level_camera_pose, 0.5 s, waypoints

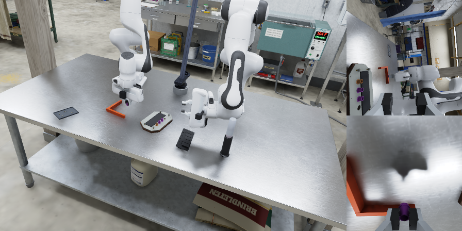R -199 770 1309, 0 100 -1, 85 0 -52, 12. L 109 663 1113, -100 0 2, 0 -99 14, 30. Camera 842, 5 54 84, 100 -8 0
R450692577500600499585500448012 L527666528400500502500401514030

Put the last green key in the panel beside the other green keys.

R497693564499600500585501448000
